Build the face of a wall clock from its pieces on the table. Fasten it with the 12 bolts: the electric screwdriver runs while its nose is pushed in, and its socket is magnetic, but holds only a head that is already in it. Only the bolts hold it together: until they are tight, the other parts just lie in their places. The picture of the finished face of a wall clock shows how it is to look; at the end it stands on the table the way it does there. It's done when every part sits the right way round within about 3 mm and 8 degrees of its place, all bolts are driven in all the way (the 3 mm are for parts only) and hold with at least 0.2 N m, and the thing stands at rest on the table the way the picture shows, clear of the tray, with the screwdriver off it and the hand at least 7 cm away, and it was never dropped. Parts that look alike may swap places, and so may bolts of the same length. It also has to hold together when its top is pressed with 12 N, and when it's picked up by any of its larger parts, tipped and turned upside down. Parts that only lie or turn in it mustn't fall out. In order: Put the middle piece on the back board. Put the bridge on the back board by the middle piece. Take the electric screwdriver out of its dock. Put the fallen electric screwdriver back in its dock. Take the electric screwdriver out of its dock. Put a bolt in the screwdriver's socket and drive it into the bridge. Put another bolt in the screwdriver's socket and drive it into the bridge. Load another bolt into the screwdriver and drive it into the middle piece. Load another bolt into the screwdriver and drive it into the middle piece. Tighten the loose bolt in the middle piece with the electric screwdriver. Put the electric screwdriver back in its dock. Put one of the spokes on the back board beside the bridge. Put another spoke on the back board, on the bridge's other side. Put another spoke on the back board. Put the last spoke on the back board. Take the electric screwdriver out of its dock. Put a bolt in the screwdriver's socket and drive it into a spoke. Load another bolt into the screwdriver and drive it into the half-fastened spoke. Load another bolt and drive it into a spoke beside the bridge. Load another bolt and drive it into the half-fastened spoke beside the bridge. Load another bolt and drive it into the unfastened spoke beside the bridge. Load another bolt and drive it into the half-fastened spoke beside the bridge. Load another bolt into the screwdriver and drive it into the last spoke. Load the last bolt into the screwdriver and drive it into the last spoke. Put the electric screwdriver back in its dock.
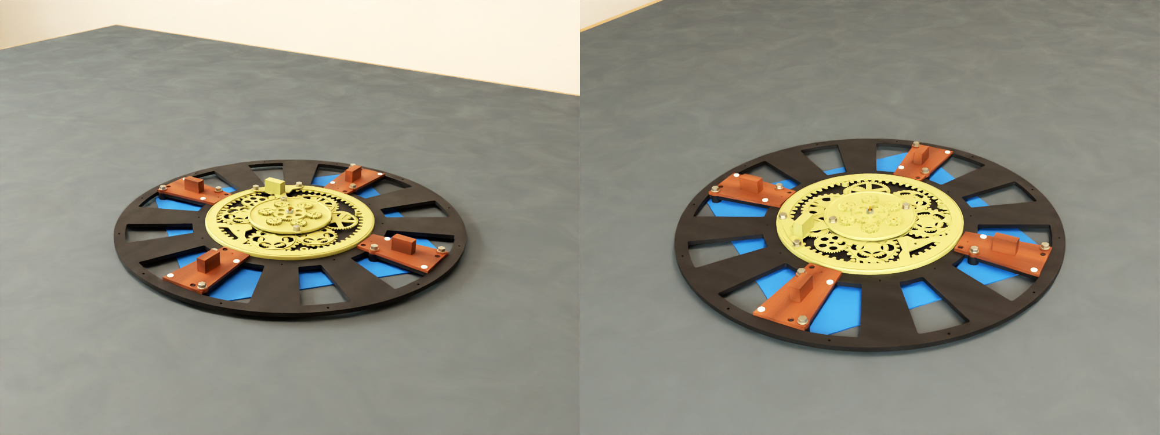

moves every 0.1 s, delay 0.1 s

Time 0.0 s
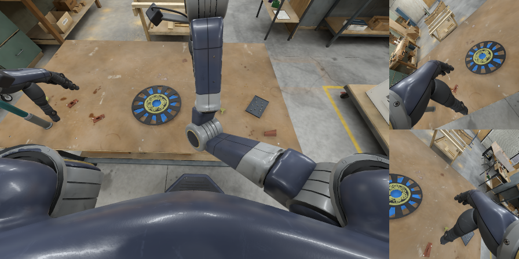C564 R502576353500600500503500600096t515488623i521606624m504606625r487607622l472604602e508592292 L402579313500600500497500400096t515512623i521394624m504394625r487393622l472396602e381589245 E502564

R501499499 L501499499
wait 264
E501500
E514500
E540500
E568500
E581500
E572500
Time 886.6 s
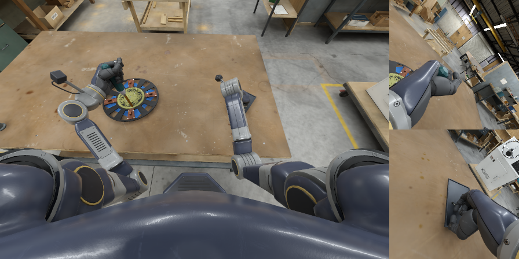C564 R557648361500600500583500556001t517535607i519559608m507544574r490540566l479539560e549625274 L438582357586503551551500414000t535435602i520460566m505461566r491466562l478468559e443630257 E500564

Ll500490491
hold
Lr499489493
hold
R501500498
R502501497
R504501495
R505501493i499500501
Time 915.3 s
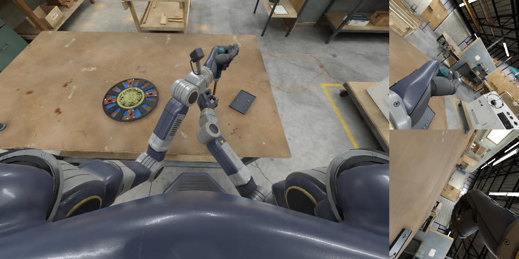C564 R523622356562521575423500564000t517541606i519553608m506545562r490543556l478542551e556630241 L539571356598501518518507402000t534434602i520459566m505461566r491466562l478467559e458625273 E500564

R500498500
hold
Li501494490
hold
hold
Ll499491490
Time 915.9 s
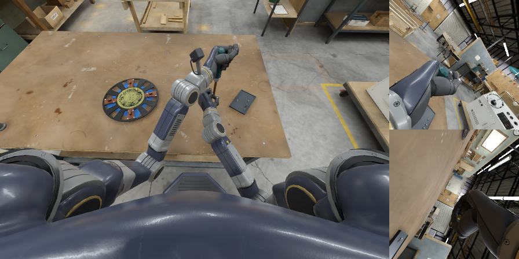C564 R523621356558522579419500559000t517541606i519553608m506545562r490543556l478542551e556630239 L539571356598501518518507402000t534435602i520459566m505461566r491466562l478468559e458625273 E500564

hold
Lm500494490
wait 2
R500499498 Lt500499500l500490491
hold
R500498498
R500498498
R499498498501499500500
R499498498501497500500t504513492 Lt499499499
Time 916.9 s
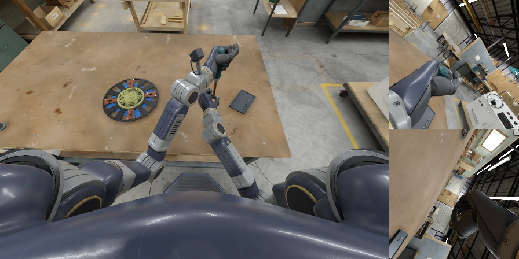C564 R524621356558522579419500559000t517541606i519553608m506545562r490543556l478542551e556630239 L539571356598501518518507402000t535435602i520459566m505461566r491466562l478468559e458625273 E500564

R500498498500495500500
R500498498500494500500 Lt499499498
R501498498500491500500 Lr498489493
R500499499499491500500
R500500499500501500500 Lt500499500
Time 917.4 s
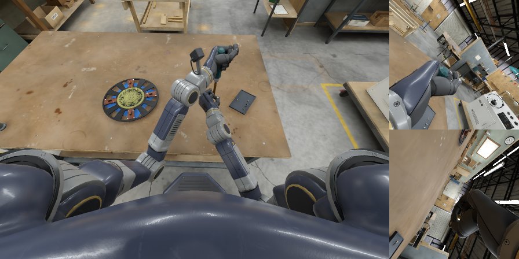C564 R523620356549521584413500550000t518541606i519553608m506545562r490543556l478542551e556630235 L539571356598501518518507402000t534435601i520459566m505461566r491466562l478468559e458625274 E500564

R499500500500512500500 Lt500500501
R498500500500517500500
R498499500501515500500 L499498499501500501500
R500499499501504500500
R501499498500494500500
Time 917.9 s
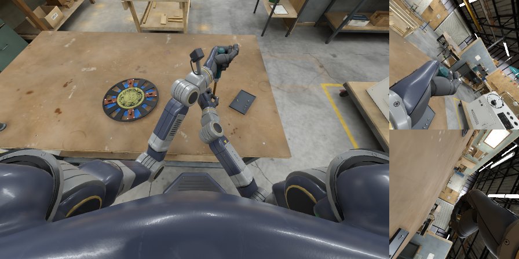C564 R523620356563521575423500564000t518541606i519553608m506545562r490543556l478542551e556630242 L539571356598501518518507402000t535435602i520459566m505461566r490466562l478468559e458625273 E500564

R501499497500494500500
L500499499
Lr499489493
hold
R500499499t502513492
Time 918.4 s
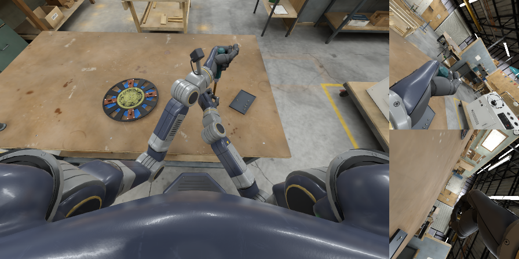C564 R523620356558521579420500559000t518541606i519553608m506545562r490543556l478542551e556630239 L539571356598501519519507402000t535435602i520459566m505461566r490466562l478468559e458625273 E500564

hold
hold
R500500499500499500500
R500501499500498500500
hold
hold
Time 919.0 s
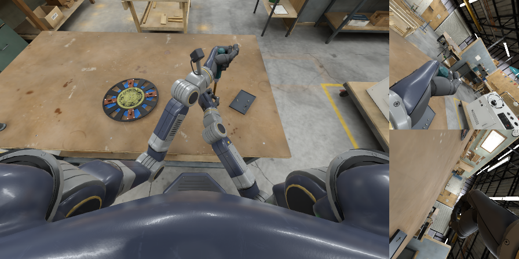C564 R524620356557521580419500558000t518541606i519553608m506545562r490543556l478542551e556630239 L539572356598501519519507402000t535435602i520459566m505461566r490466562l478468559e458625273 E500564

hold
hold
hold
Ri504485488
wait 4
R499499498t502513493i504486488
Rt501506497i502493495
Rt500499500i500499500
R500499499t500498500i500502500
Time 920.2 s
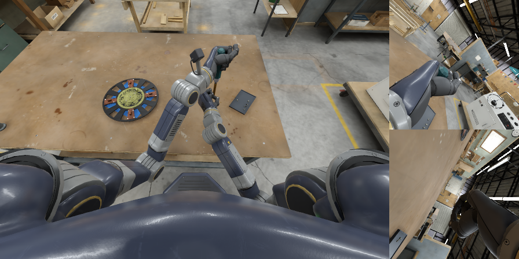C564 R523620356557521580419500558000t518540607i521553608m506545562r490543556l478542551e556630238 L539571356598501519519507402000t535435602i520459566m505461566r490466562l478468559e458625273 E500564

Rt500497500i498503500
Rt500496500i499504500 Lr499489493
Rt500492501i498508500m500499503r500499502l500499502
Rt500494501m500499506r500497504l500499503 Lt500499499
Rt499496500m500500506r500498506l501498505
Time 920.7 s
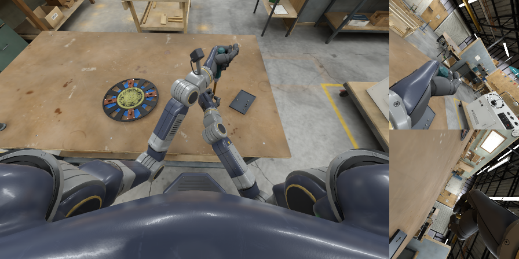C564 R524620356557521580419500558005t518532607i518561608m506544566r490541558l478541553e556630238 L539571356598501519518508402000t535435602i520459566m505461566r491466562l478468559e458625274 E500564

Rm500500506r500499504l501499503
Rm500500505l501498503 Lt499499499
Rm500499504r500500502l501499503
R499499498m500500502
R498500497m500500502r500500502l500500502
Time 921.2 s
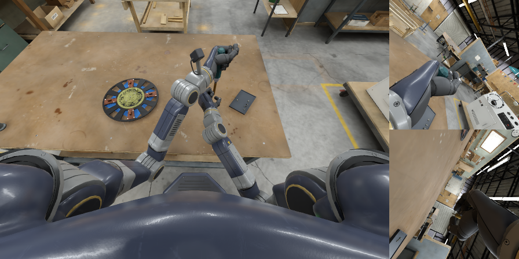C564 R524620356557521580419500558007t517531607i518563608m506543573r490540563l479539558e556630238 L539571356598501518518508402000t535435602i520459566m505461566r491466562l478468559e458625273 E500564

R496500495r500500502
R499501488 L499497499
R503502479t500501500i500499500 L497495500
R510502479497501503500t500502499i500498499 L491493502
R517501487493503508500t501507497i501493497m500500498r500500499l500500499 L483493505500499501500
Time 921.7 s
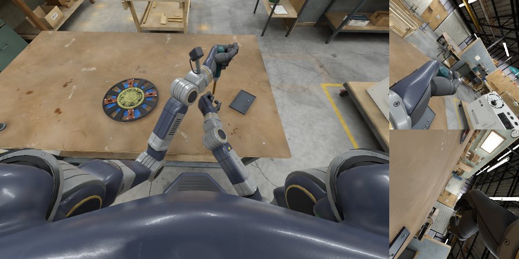C564 R524621349556522580418500558006t517532607i518563608m506543574r490540566l479539559e556629233 L538570357598501518518508402000t534435602i520459566m505461566r491466562l478468559e458625274 E500564

R522502499489505513500t501512494i502488494m500500497r500500497l501500497 L471498509500497501500
R524502510485506517500t502514493i503487493m500500497 L460505511500496501500
R525501516483507518500m500500497r500500497l501501497 L454509511499495500500
R524501517483507519500t501506498i501495499m500500497r500500497l500500497 L453509511499494500500
R524502517484507519500t499494504i498506505m500500504r500500502l499500503 L453509510500494501500
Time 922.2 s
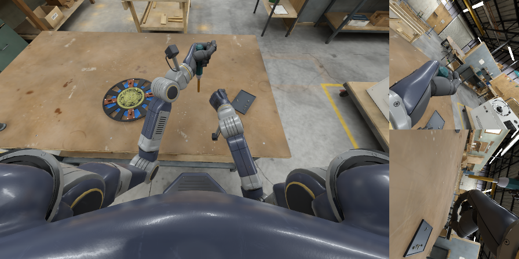C564 R537624352553556564426494567000t519542603i521553604m506543570r490540562l479539556e555630238 L518572363597501525525507403000t534435602i520459566m505461566r491466562l478468559e453626272 E500564

R525503517484507519500i497506504r500499503l500500504 L454510510500495501500t499499500
R525505517483507519500l500501503 L454510510500495501500l500490490
R524506517483507519500r500500502l500500502 L453509510500495501500
R524506518483507519500 L453508510500494501500
R525507518483507519500e513488541 L454508510500494501500t499498499
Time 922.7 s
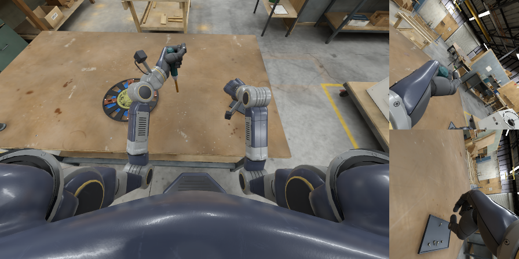C564 R551628362531590531440493580000t518536607i519559608m506543574r490539565l479539560e556628265 L490578370593502537537507407000t534435602i520459566m505461566r491466562l478468559e446628265 E500564

R524510516484507518500 L454509510500495501500
R523513514485507517500 L454509510499495501500m501494490
R520517512487506515500 L454509511499494500500i501495490
R517522509491504511500 L454509511500494500500
R513521505494503507500 L455510510500495501500m500494490
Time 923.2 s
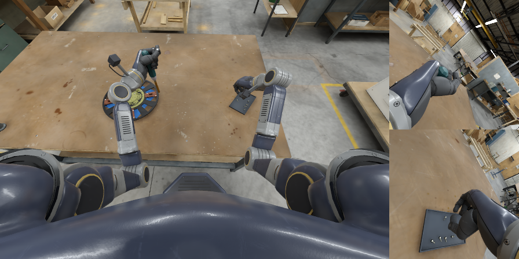C564 R560636368506600505450499587000t518536607i519559608m506543574r490540565l479539560e561623278 L467584376589502545545507411000t534435602i521459566m506461566r491466562l478468559e444628264 E500564

R508514502497502504500 L457512509499495501500
R504507500499501502500 L466515507
L478518505500498501500t500499498
R500500499500500500500 L488516503m499494490
L493511501
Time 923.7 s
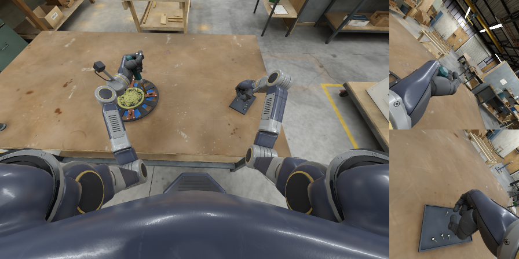C564 R563642369500600500452500588000t518536607i519559608m506543574r490540565l479539560e562622280 L449592381586503551551507414000t534435602i521459565m506461566r491466562l478468559e442628266 E500564

L496504500l499491491
L499501499
Lt499499500
hold
hold
Ll500490491
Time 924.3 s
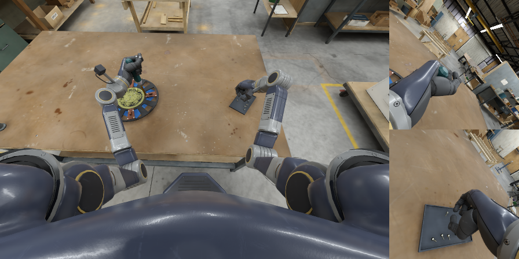C564 R563642369500600500452500588000t518536607i519559608m506543574r490540565l479539560e562622280 L447595381586503551551507414000t534435602i521459565m505461566r491466562l477468559e442628266 E500564

hold
hold
Lm500494490
hold
hold
Li500495491
hold
hold
hold
Lr498490493
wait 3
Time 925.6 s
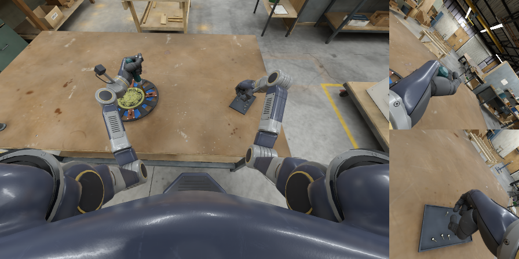C564 R563642369500600500452500588000t518536607i519559608m506543574r490540565l479539560e562622280 L447594381586503551551507414000t534435602i520459566m505461566r490466561l478468559e442628266 E500564

hold
hold
hold
hold
Lt500498500
Lr499489493
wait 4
Lt499498498
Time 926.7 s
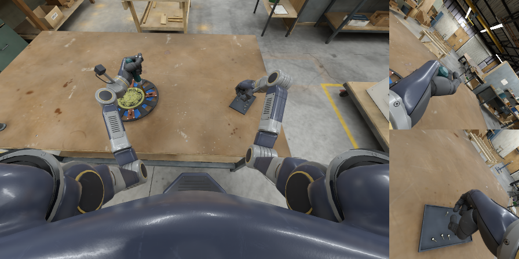C564 R563642369500600500452500588000t518536607i519559608m506543574r490540565l479539560e562622280 L447594381586503551551507414000t535435603i520459566m505461566r490466561l478468559e442628266 E500564

hold
Li501495491
Lt499499498
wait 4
Lt499499500
hold
hold
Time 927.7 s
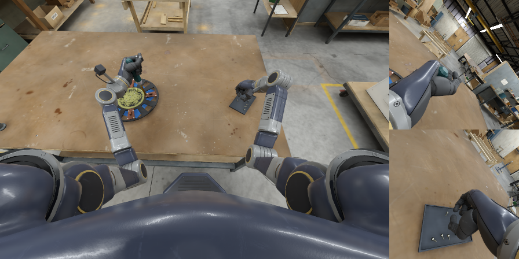C564 R563642369500600500452500588000t518536607i519559608m506543574r490540565l479539560e562622280 L447594381586503551551507414000t534435601i521459566m505461566r490466561l478468559e442628266 E500564

hold
Lr499489494
hold
hold
L501499500
L502499502
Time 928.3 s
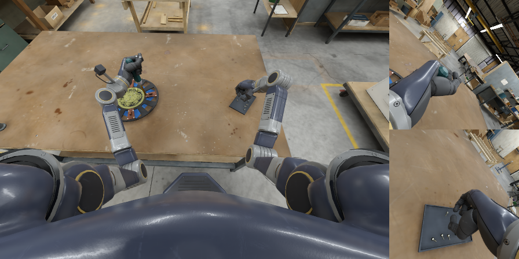C564 R563642369500600500452500588000t518536607i519559608m506543574r490540565l479539560e562622280 L447594381586503551551507414000t534435602i521459566m505461566r491466562l478468559e442628266 E500564

L503499502
hold
L500501499
L500502498
L500502498r499490493
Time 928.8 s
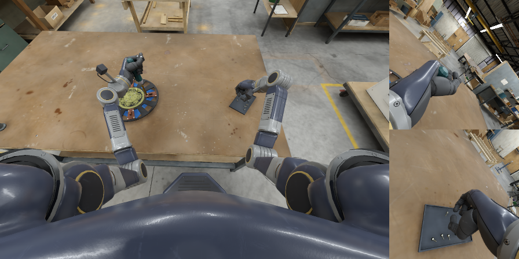C564 R563642369500600500452500588000t518536607i519559608m506543574r490540565l479539560e562622280 L448595382586503551551507414000t534435602i521459566m505461566r491466562l478468559e442628266 E500564

L500502499
L500502499
L500502499
L499502499t500499500i500495491
hold
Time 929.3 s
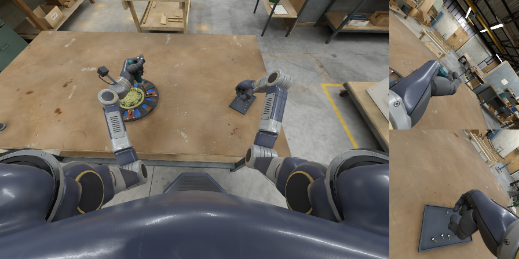C564 R563642369500600500452500588000t518536607i519559608m506543574r490540565l479539560e562622280 L448597382586503551551507414000t534435602i521459566m505461566r491466562l478468559e442628265 E500564

hold
hold
hold
L500501499t499498499
hold
Lt499499498
hold
Li501495491
hold
hold
hold
Lt500499500
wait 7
Li500495491
L499503499r498489493
L499505499
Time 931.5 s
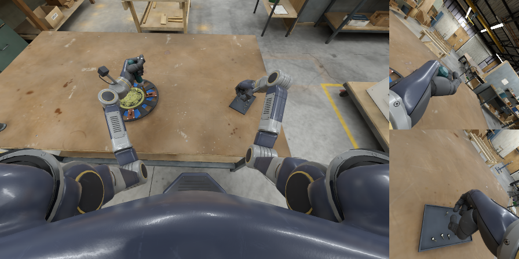C564 R563642369500600500452500588000t518536607i519559608m506543574r490540565l479539560e562622280 L448597382586503551551507414000t535435602i520459566m505461566r491466562l478468559e442628266 E500564

L499507499
L499508499
L499508499t499498500
L499508499
L499509500
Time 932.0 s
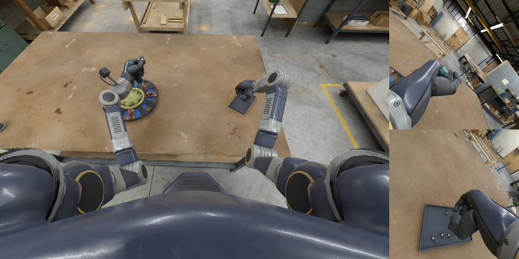C564 R563642369500600500452500588000t518536607i519559608m506543574r490540565l479539560e562622280 L448598383586504551551507414000t534434602i520459566m506461566r490466562l478468559e442628266 E500564

hold
hold
Lt499499498
hold
Li501495491
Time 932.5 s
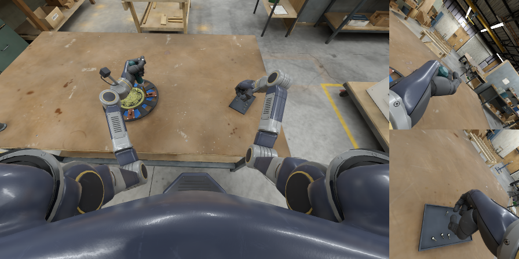C564 R563642369500600500452500588000t518536607i519559608m506543574r490540565l479539560e562622280 L448598383586505551551507414000t534435602i520459566m506461566r490466562l478468559e442628266 E500564

Ll499491490
hold
hold
hold
hold
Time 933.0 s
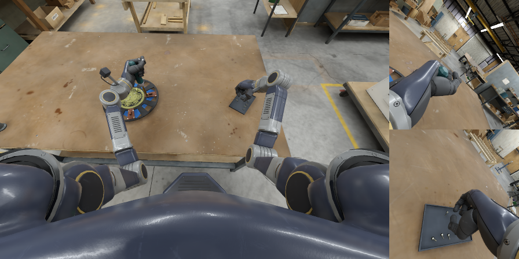C564 R563642369500600500452500588000t518536607i519559608m506543574r490540565l479539560e562622280 L448598383586504551551507414000t534435602i521459565m506461566r490466562l478468559e442628266 E500564

Lr499489493
hold
hold
hold
L498506499500501499500l500490491
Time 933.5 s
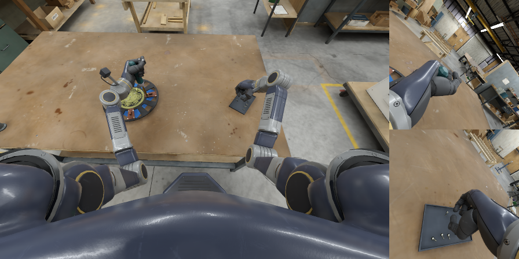C564 R563642369500600500452500588000t518536607i519559608m506543574r490540565l479539560e562622280 L448599383586504551551507414000t534435602i521459565m506461566r491466562l478468559e442628266 E500564

Li500495491
hold
L498506499
hold
hold
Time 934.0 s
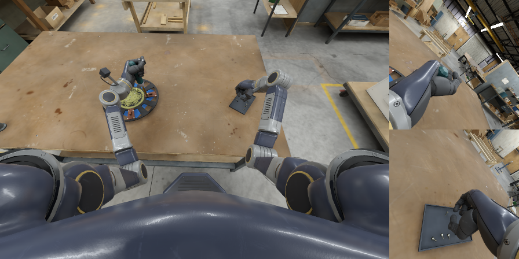C564 R563642369500600500452500588000t518536607i519559608m506543574r490540565l479539560e562622280 L448599383586504551550507414000t534435602i520459566m506461566r491466562l478468559e442628266 E500564

hold
Lm499494490l499491491
hold
hold
Ll500491491
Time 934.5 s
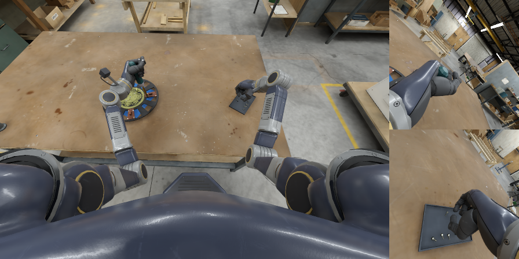C564 R563642369500600500452500588000t518536607i519559608m506543574r490540565l479539560e562622280 L448599383586504551550507414000t534435602i520459565m505461566r491466562l478468559e442628266 E500564

Lt500499500
hold
hold
Lm500494490
Lt499499499
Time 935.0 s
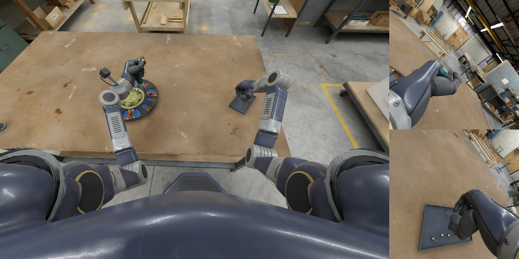C564 R563642369500600500452500588000t518536607i519559608m506543574r490540565l479539560e562622280 L448599383586504551550507414000t535435602i520459566m505461566r491466562l478468559e442628266 E500564

hold
hold
hold
hold
hold
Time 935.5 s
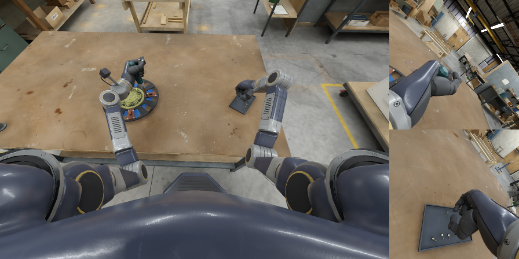C564 R563642369500600500452500588000t518536607i519559608m506543574r490540565l479539560e562622280 L448599383586504551551507414000t534435602i520459566m505461566r491466562l478467559e442628265 E500564

Li501494491r498490493
hold
Li501495491
hold
hold
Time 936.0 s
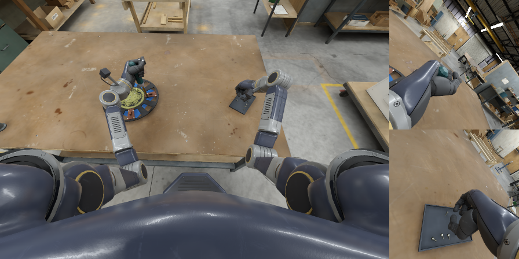C564 R563642369500600500452500588000t518536607i519559608m506543574r490540565l479539560e562622280 L448599383586504551551507414000t534435602i521459566m506461566r490466562l478467559e442628265 E500564

hold
hold
Lm500494489
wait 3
Li500495490
L499503499
L499500499r499490492
L501498493503500500500
L503498486508500502500
L506500478513501504500l500491490
L508502472516501505500
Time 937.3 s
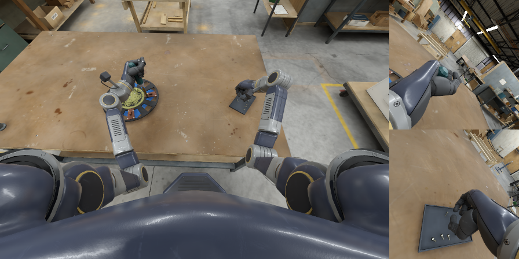C564 R563642369500600500452500588000t518536607i519559608m506543574r490540565l479539560e562622280 L449598379586502551550515415000t534435602i520459566m506461566r491466561l478468559e443629263 E500564

L509504471517500505500r499489493l500492491
L510506471518500506500
L508506474516500505500
L506504479513500504500t500498499m499495489
L503498486508500502500
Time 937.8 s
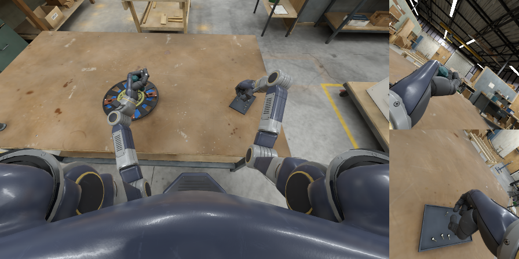C564 R563642369500600500452500588000t518536607i519559608m506543574r490540565l479539560e562622280 L454600364586495550547546425000t534435602i520459566m505461566r491466561l478468559e448630248 E500564

L501492492
L502489499499501500500
L503489506496501499500
L505484515491500498500t499499498
L507478523486500496500
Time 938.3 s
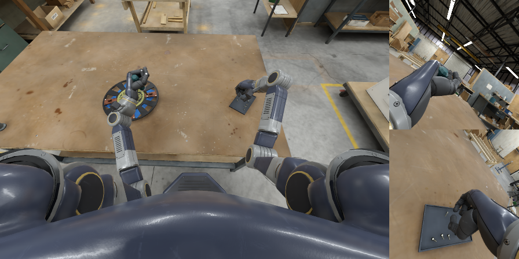C564 R563642369500600500452500588000t518536607i519559608m506543574r490540565l479539560e562622280 L456596365586494550547544423000t535434602i520459566m505461566r491466561l478468559e448630248 E500564

L507474526484500495500
L506473527483500495500
L504477523486499497500t499499500
L503484515491499498500
L502492507495499499500m500494489r499489494
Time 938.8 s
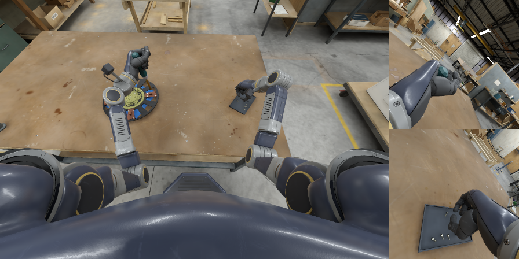C564 R563642369500600500452500588000t518536607i519559608m506543574r490540565l479539560e562622280 L459583379586501551550517415000t534435601i520459566m505461566r491466561l478468559e444628265 E500564

Li501495490
hold
hold
hold
hold
hold
Lt500499500
Lr498490493
hold
hold
hold
hold
Lt499498499m500494489
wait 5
Lt500498498
hold
hold
Lr499489494l501492492
hold
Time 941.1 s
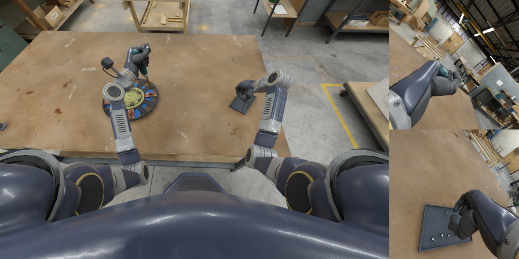C564 R563642369500600500452500588000t518536607i519559608m506543574r490540565l479539560e562622280 L459583379586501551550515415000t535434601i521459565m505461566r490466561l478468559e443628266 E500564

Lt499499499
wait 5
Lr499489493
R500498499 Lt499499500
hold
hold
hold
